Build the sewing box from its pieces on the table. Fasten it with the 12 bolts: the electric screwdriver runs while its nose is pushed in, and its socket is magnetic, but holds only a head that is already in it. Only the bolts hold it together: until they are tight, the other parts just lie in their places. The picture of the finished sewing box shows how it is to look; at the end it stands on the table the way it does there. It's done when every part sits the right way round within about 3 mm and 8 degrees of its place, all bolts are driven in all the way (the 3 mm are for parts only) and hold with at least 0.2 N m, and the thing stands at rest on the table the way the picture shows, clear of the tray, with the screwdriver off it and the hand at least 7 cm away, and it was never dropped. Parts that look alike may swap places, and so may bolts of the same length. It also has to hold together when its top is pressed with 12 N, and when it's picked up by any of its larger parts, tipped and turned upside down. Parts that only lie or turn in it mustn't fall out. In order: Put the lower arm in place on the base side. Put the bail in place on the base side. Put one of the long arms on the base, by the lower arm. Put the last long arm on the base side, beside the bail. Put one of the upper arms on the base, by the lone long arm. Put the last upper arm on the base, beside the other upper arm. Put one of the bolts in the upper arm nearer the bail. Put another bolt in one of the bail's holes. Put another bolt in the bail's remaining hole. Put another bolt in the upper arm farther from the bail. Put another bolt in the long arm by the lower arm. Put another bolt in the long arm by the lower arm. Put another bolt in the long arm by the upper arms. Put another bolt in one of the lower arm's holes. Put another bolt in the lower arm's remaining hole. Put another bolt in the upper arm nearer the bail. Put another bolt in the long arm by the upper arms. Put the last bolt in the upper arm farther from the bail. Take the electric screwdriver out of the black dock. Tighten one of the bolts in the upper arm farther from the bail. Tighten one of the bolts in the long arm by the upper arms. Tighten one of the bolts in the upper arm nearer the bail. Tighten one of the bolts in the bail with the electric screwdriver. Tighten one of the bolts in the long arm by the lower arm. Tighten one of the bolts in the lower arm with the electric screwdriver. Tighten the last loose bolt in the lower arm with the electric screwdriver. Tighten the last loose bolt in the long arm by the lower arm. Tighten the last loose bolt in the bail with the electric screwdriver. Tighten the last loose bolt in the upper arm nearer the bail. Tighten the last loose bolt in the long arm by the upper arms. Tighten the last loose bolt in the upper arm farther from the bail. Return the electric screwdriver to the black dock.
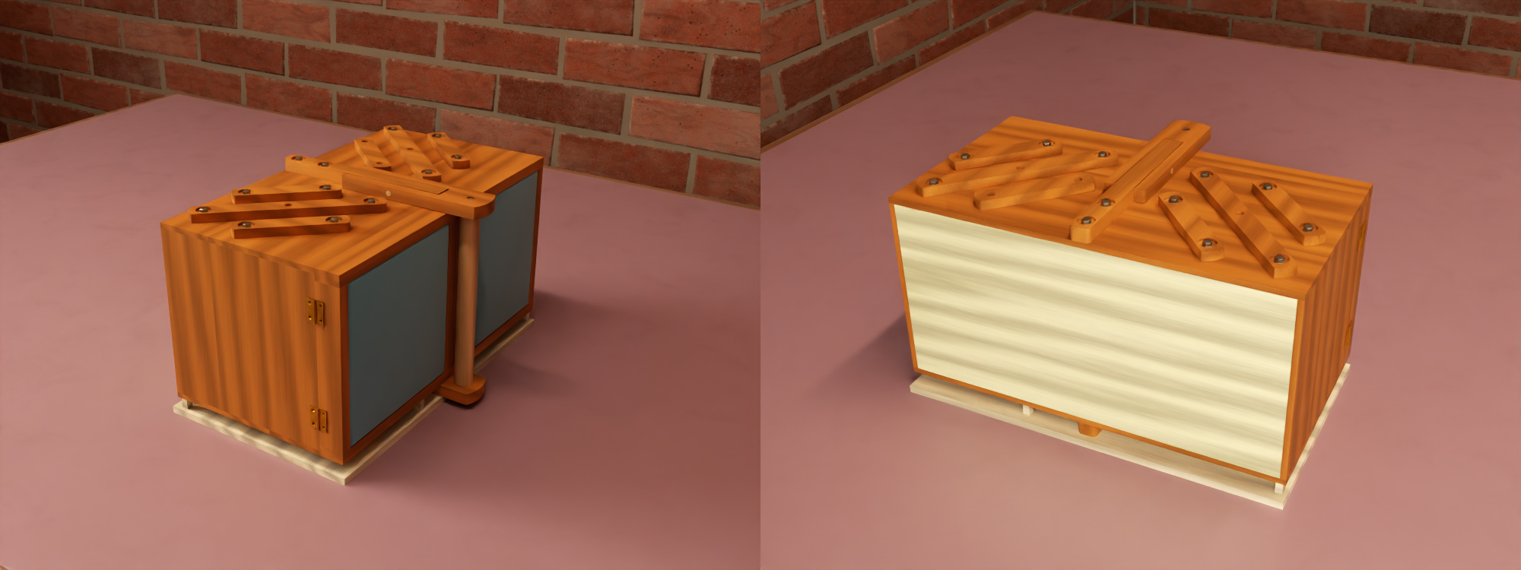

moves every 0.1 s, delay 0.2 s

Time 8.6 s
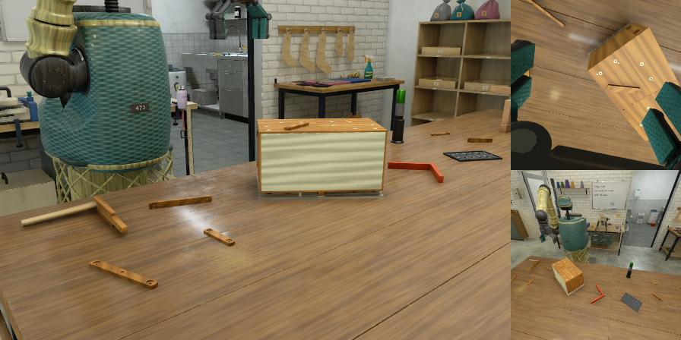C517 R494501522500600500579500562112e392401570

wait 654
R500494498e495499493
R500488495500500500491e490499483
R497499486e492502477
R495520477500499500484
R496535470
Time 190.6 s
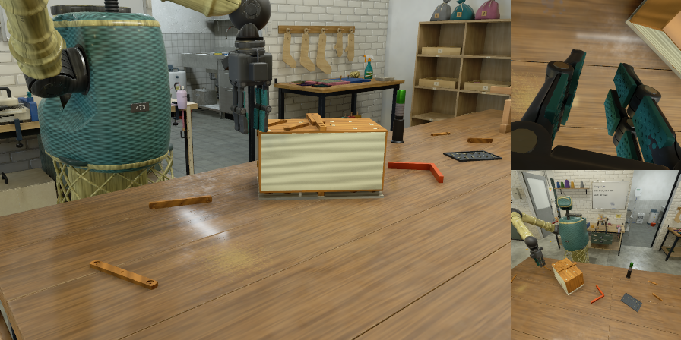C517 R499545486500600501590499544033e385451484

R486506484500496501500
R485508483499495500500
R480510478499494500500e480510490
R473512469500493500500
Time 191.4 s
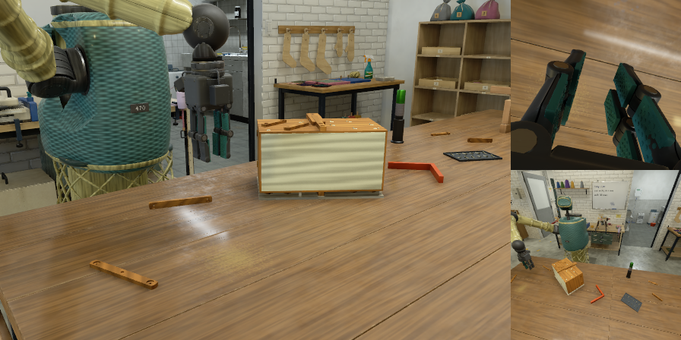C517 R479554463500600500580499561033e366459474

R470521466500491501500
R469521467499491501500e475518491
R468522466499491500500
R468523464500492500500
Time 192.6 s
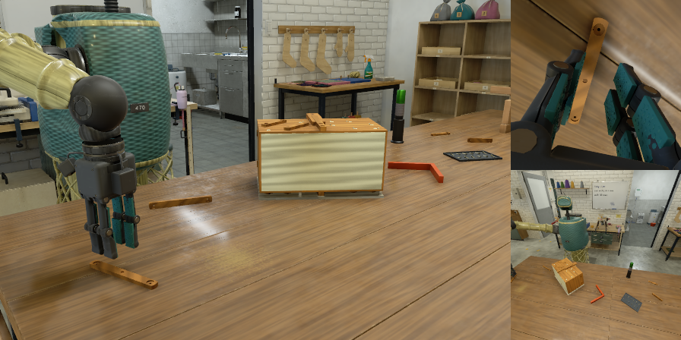C517 R442582420501600501553499585033e337483463

R500506501
hold
R500500501
hold
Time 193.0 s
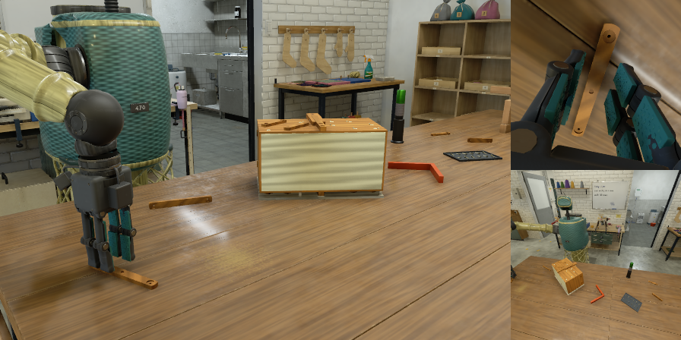C517 R441587419500600501552499585033e338485462

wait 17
R500500501500500500493
R500504501
R500509501e501506498
R500510501
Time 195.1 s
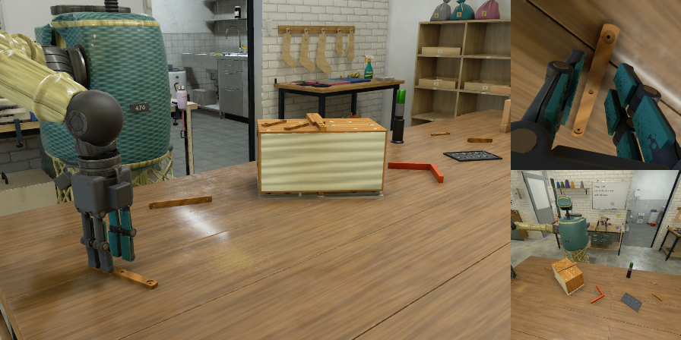C517 R441587419501600501552499585031e337485462

R500507501
R500503501
hold
hold
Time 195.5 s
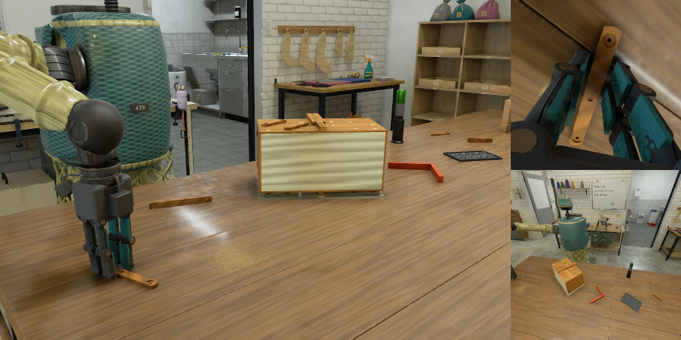C517 R441590420501600501552499585026e338487462

hold
hold
R500500501499500501474
hold
R501499500500500500500
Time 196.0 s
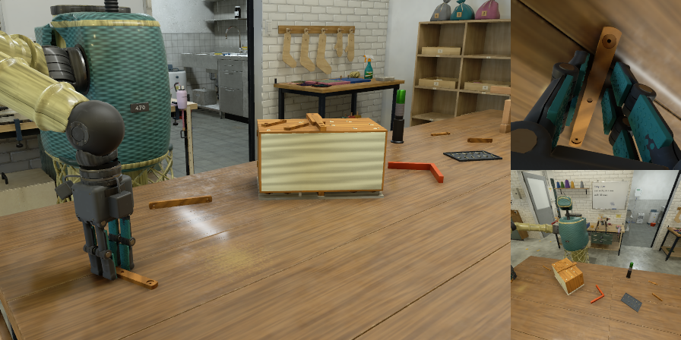C517 R441591420500600501552499585026e338487462

hold
hold
R500500501
hold
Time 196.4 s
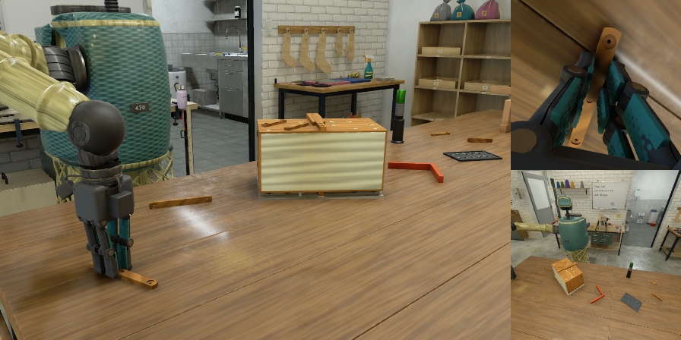C517 R441591420500600500552500585015e338487462

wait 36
R501495501
R502483501500499500500
R504475503501496501500e500492502
R508474508502490504500
R513478513502484507500
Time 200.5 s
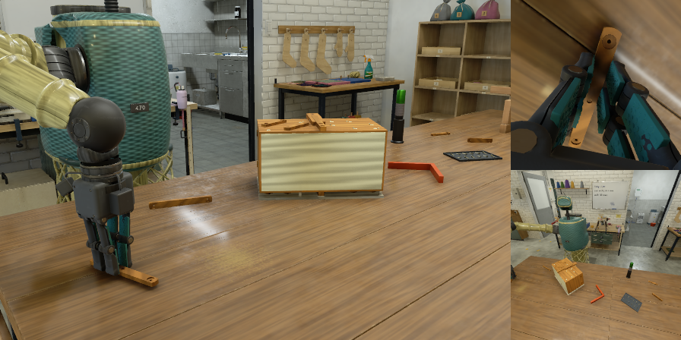C517 R441588420500600500552500586015e338486462

R519478519503479509500
R523477524503475510500e533489503
R525477526502474510500
R526478526501474511500
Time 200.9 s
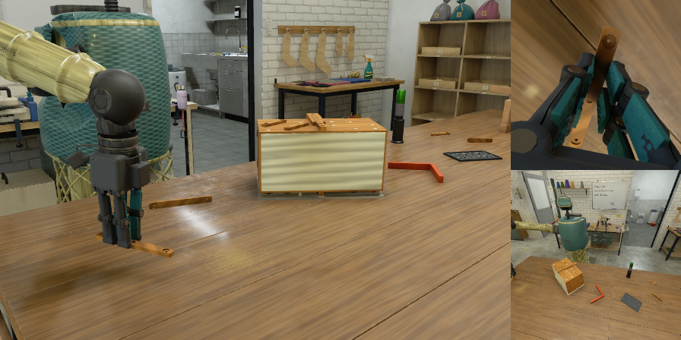C517 R447578425492600503532500595015e345481463

R526477526500475511500e539485508
R527476526499475511500
R526475525499475510500
R527475525498474510500e535482514
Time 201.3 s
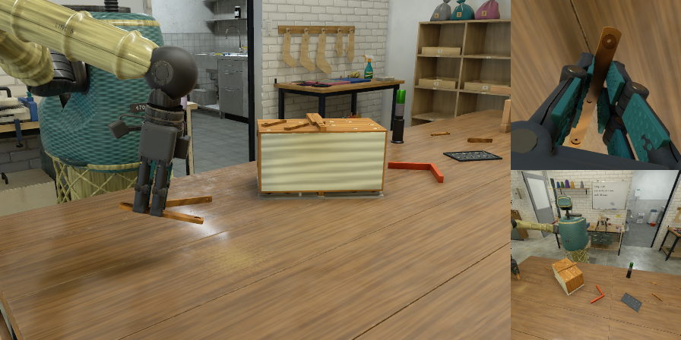C517 R457568436476597498494500600015e360475466

R526477526496474510500
R526478527495475509500e531482516
R527476528494475509500
R528477527494475508500e528481519
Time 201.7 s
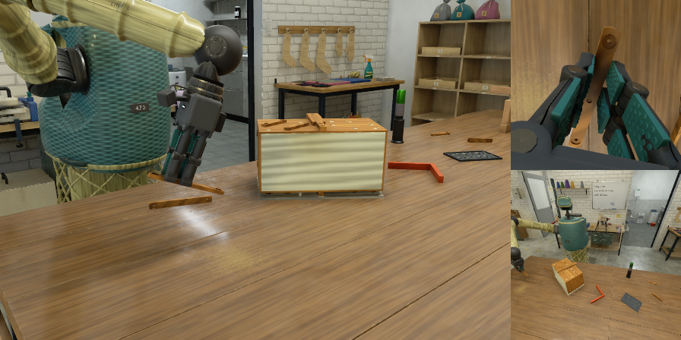C517 R468558446465592483457500590015e375467472

R528477527493474508500
R524480526493476507500e520482518
R519483524493480505500
R515488519495485503500
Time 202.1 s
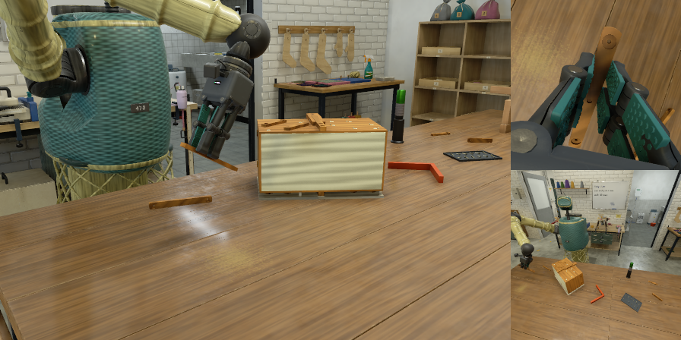C517 R480548458464585461426500568015e387458480

R511493513497490502500
R507496508498494501500
R504498504499496500500
R503498501
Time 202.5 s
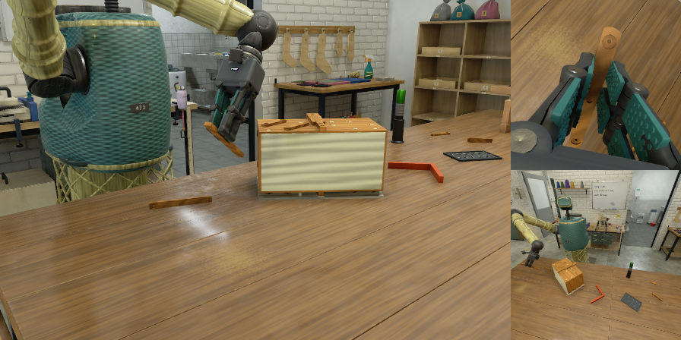C517 R487542466471580447412500548015e393452486

R501499500500499500500
Re500502498
hold
hold
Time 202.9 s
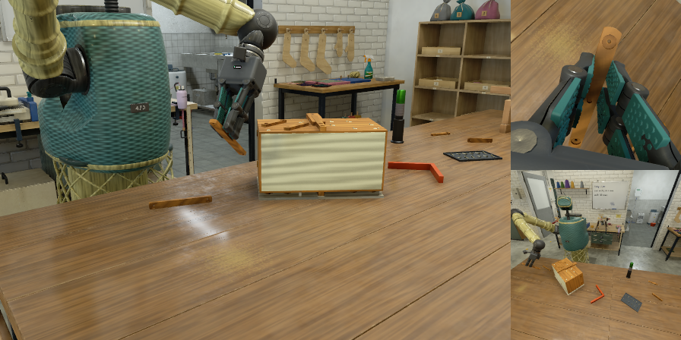C517 R488542467473579445410500545015e393452487

hold
hold
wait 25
R501499502
R505496509502501499500
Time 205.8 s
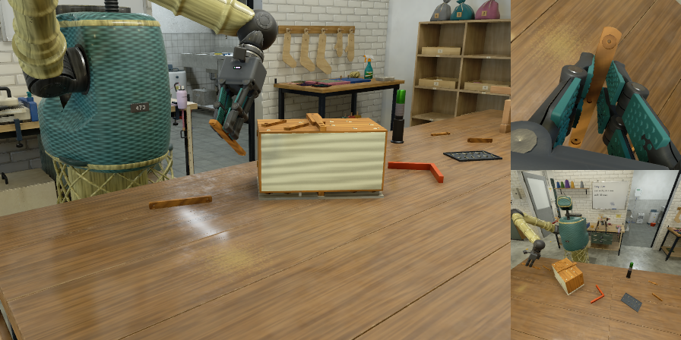C517 R488542467473579445410500545015e393452486

R510492518506503497500
R516488528509505495500e504502500
R519487536511505494500
R521490540512505493500e507504501
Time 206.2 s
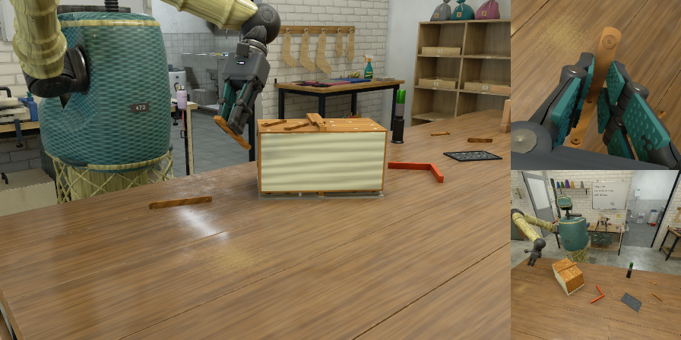C517 R491540473473583450412500547015e394451487

R522492540513506493500
R519495533511505494500
R514496525508504495500e504505498
R510498519506503496500
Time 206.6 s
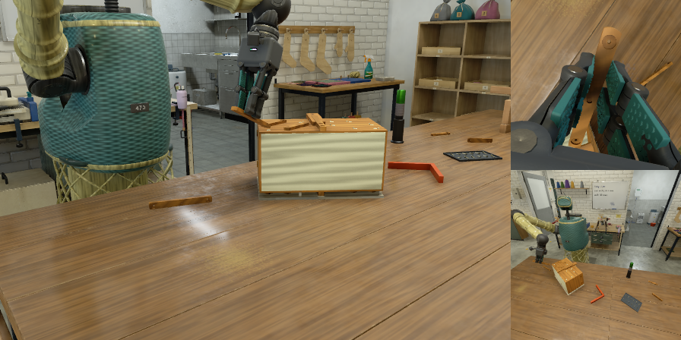C517 R500535489478592467416499554015e397453488

R509500517505502496500
R513501523507503495500
R517501533509504493500e506508498
R521504540511505492500
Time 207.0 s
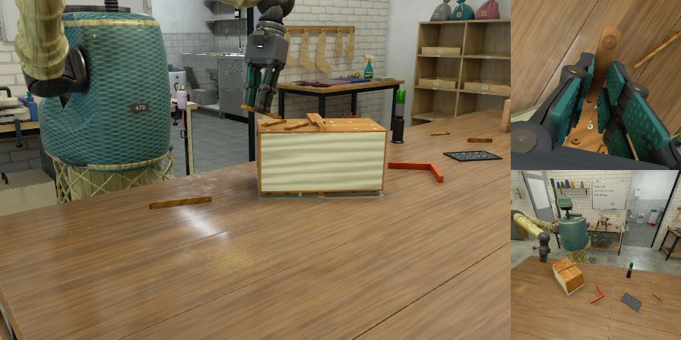C517 R505535497483596476418500558015e399454488

R522509544512506491500e510513497
R521513541511506491500
R517517535509505492500e508515494
R511517521506503495500
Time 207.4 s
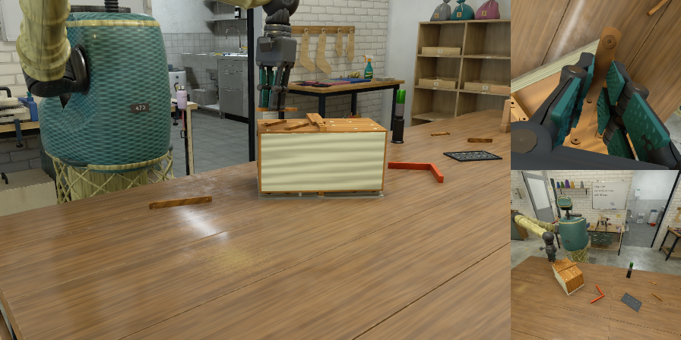C517 R514537515493600493423500564015e403458487

R506516509504501497500
R502512502
R500508500
hold
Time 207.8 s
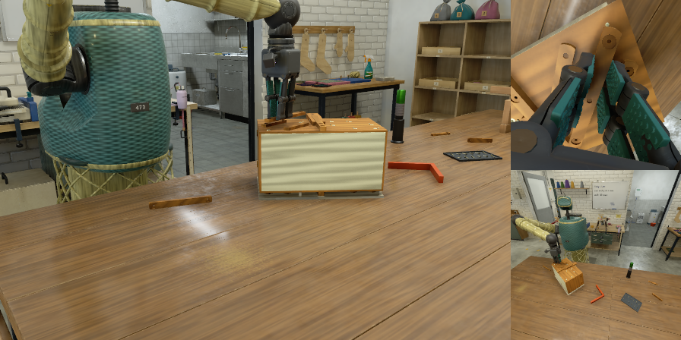C517 R518544522500600501426499567015e406463485

hold
hold
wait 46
R500502499
R499505498
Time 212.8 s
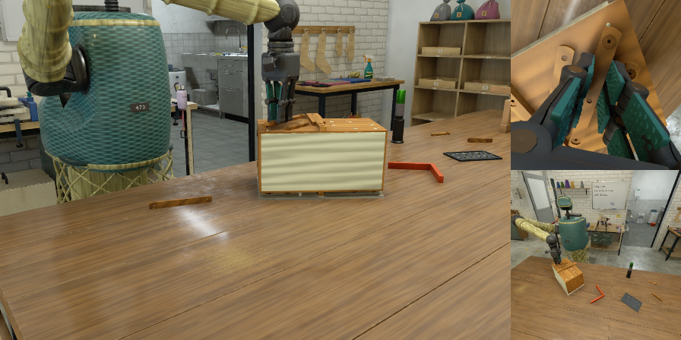C517 R518546522500600501425499567015e406464485

R498506498
R499505498499500499500
R500504499
R500503500
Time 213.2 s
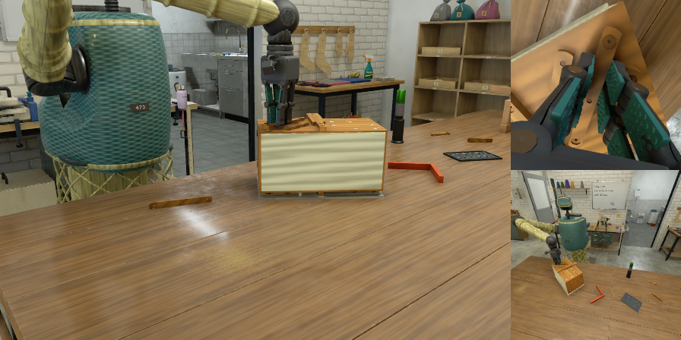C517 R517548521500600500425500567015e406465484

R500504500
hold
R500500500
hold
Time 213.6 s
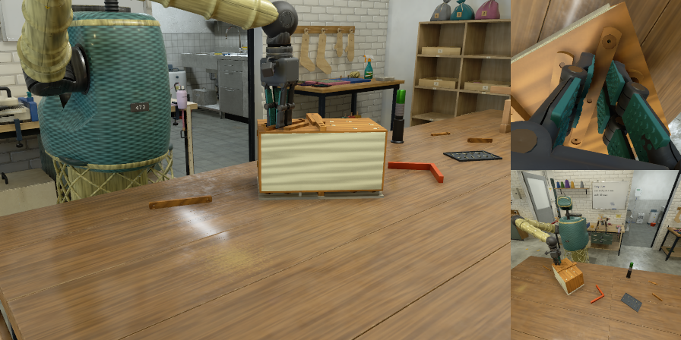C517 R517548521501600500425501567015e406465484

hold
hold
hold
hold
hold
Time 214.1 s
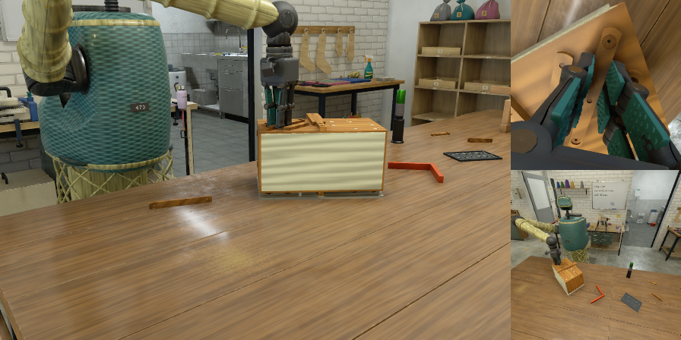C517 R517548521501600500425501567015e406464485

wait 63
R501500500500500500514
R501500501500500500507
R500499502
R497489502500501500500
R492479499500502500511
R479481493500505500500e477489495
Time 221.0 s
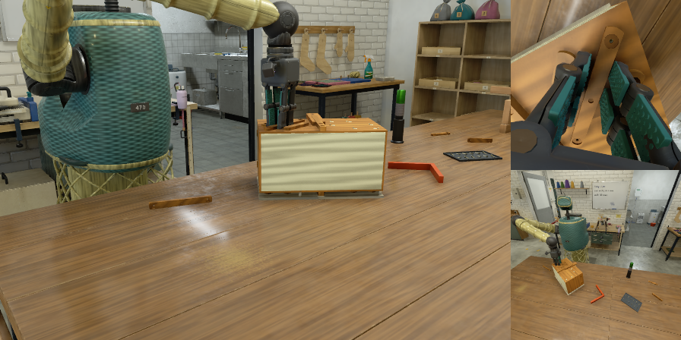C517 R518549521500600500425501567022e406464485

R465490487500508500515
R455497484501510500500e456492485
R451501484501511501500
R453508485500511501500e457497487
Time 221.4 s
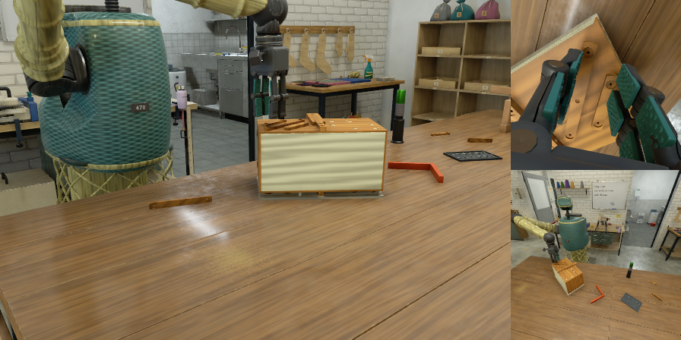C517 R509542519501600499430501572045e396460483

R459514487500509501500
R470514491500507501500
R478511493500505501500
R481510494500504501500e483505493
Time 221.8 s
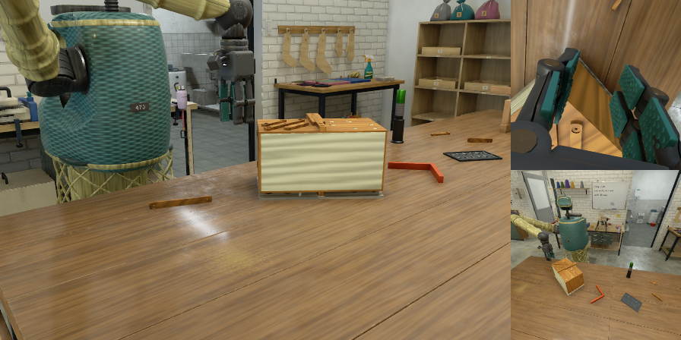C517 R489545512501600500442501582044e378458477

R478513492500505500500
R471519489500507500500
R465524489500508500500e470509491
R463530491500508501500
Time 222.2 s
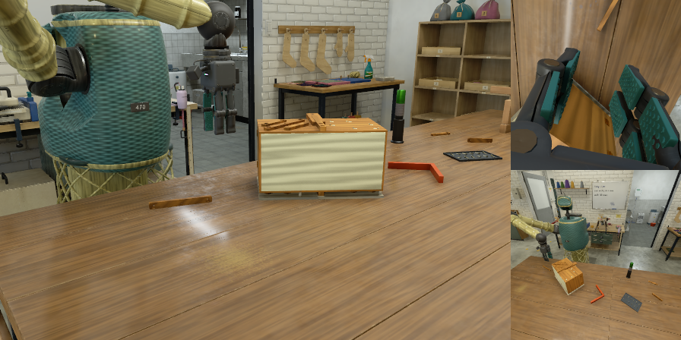C517 R480550509500600500449500586044e369459474

R463535491501508501500
R466538491500508500500e475516491
R469539491500508500500
R472536490500506500500
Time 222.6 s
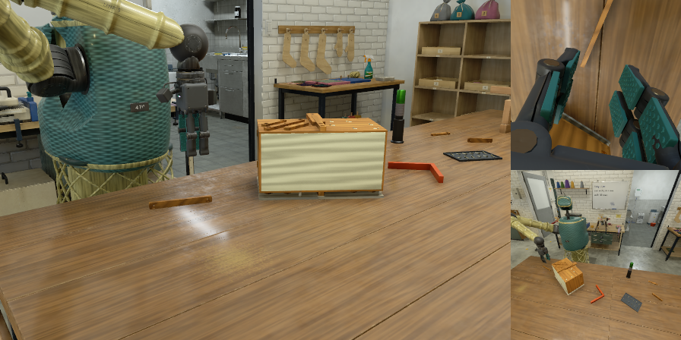C517 R464563505500600500459500591044e357463471

R477531491500505500500e484515493
R485524495
R494518498500501501500
R500510500
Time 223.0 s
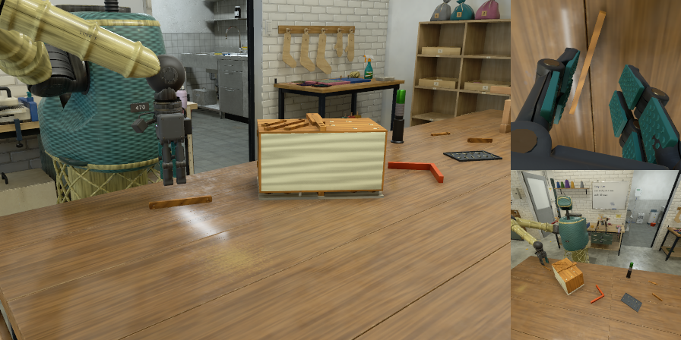C517 R452578501501600500468500595044e348470467

R501505500
hold
R500501500
hold
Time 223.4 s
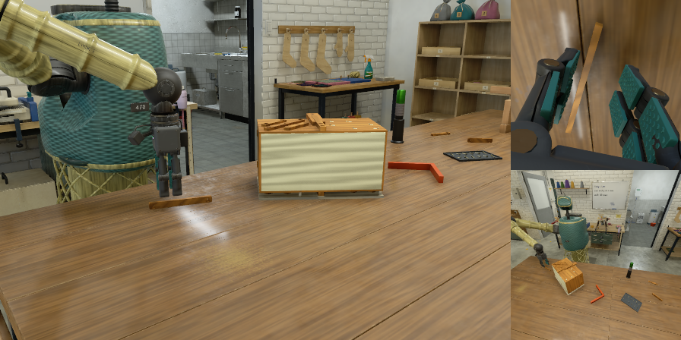C517 R451584500500600500469499595044e349473466

hold
hold
hold
hold
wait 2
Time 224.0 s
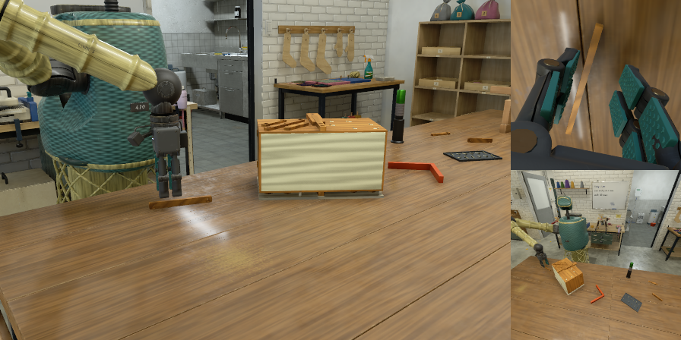C517 R451584500500600500469500595044e349473466

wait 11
R501502500500500500488
R503508499e504506498
R504512499
R502512500
R501507502
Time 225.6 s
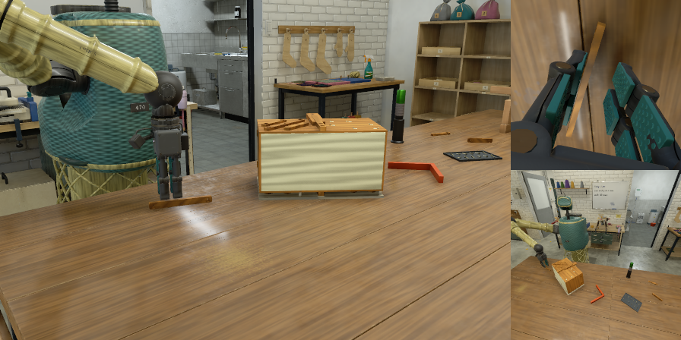C517 R452586500500600501469499595032e350474466

R500501504
R499498505
R499497505
R499497503
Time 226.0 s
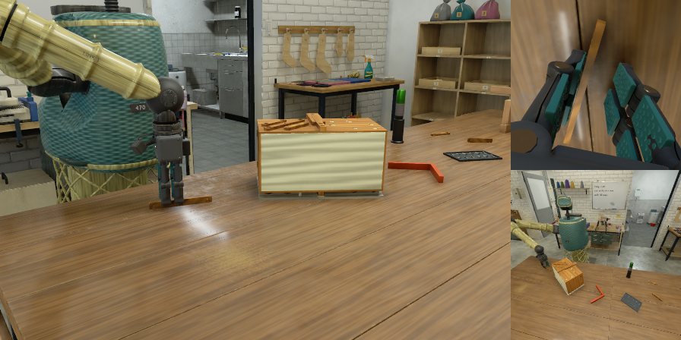C517 R452589500500600500469499595032e352475465

R499497502
R500497501
R501496499
R501497497
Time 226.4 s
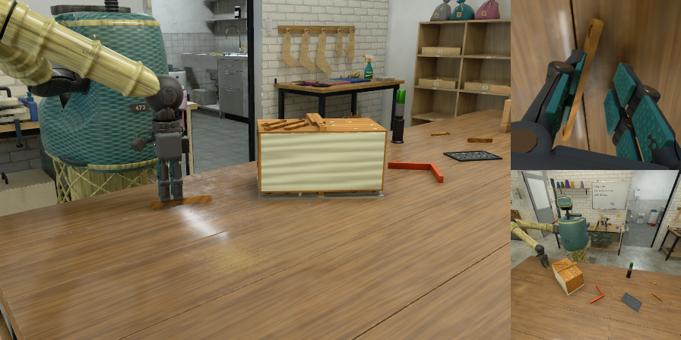C517 R451588502500600500469500595032e351474466

hold
hold
hold
hold
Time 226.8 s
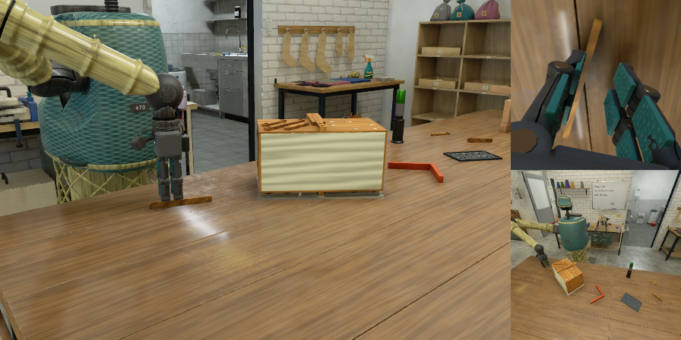C517 R452587501500600500469499595032e351474466

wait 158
R501500500
R502502498e500504498
R502505497
R500505499
R499503503
R499500505
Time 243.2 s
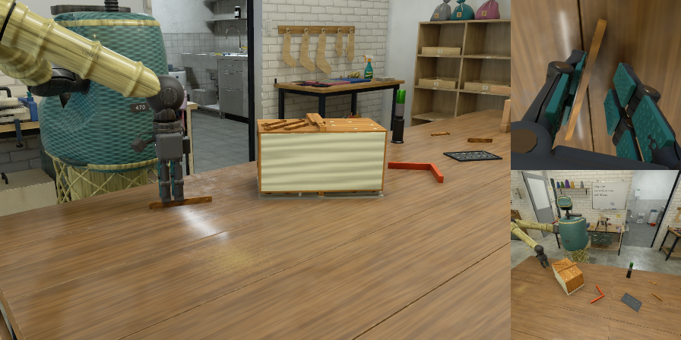C517 R452588500500600501469499595032e351475465

R499498506
R499498505
R499498505
R498498504
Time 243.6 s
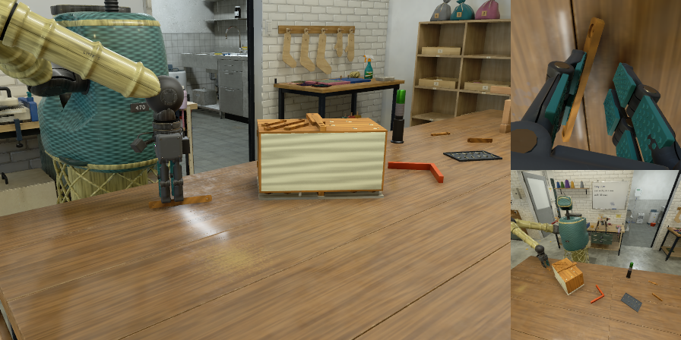C517 R452588502500600500469500595032e352475466

R498498503
R500498500
R501497498
R502496496
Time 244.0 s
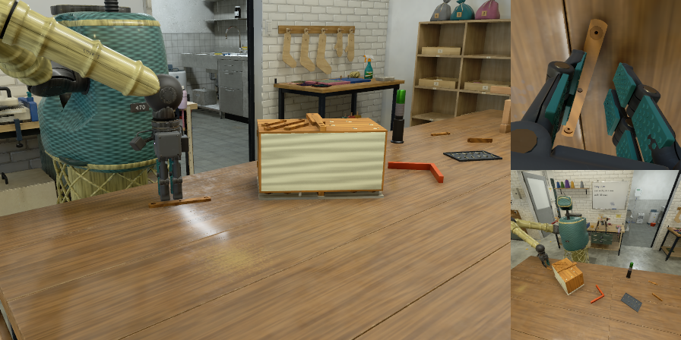C517 R451587503500600500469500595032e351474466

R502496495
hold
hold
R500500500
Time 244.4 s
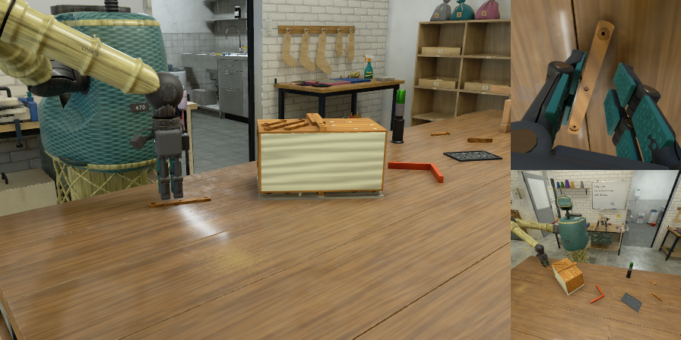C517 R452586501500600500469500595032e351473466

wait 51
R500501500500500500494
R500507497e500507497
R501512495
R501512496
